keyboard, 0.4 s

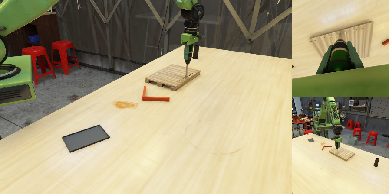R 233 365 1185, -1 100 0, -59 0 -80, 37. Base. Camera 506, 0 45 89, 100 0 0

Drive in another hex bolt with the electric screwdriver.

> f1 w1 x37
